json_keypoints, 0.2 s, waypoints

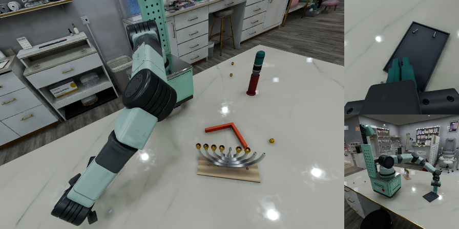R 207 -471 797, -75 -11 -65, -15 99 0, 6. Camera 637 -253 1330, -67 29 -68, 51 84 -15
{"arm": {"points": [297.0, -457.6, 875.2, 209.3, -484.4, 796.7, 205.2, -458.2, 796.7]}}

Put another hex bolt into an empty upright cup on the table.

{"arm": {"points": [301.6, -414.5, 899.4, 221.8, -445.4, 814.3, 216.1, -419.6, 814.3]}}
